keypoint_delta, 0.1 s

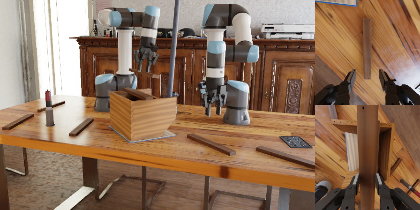R -67 168 1605, -15 99 -8, -87 -17 -45, 36. L 245 329 1356, 0 100 1, 84 0 55, 53. Camera 491, 0 22 98, 100 0 0

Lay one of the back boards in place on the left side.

R501529493495498497508502503 L500500500
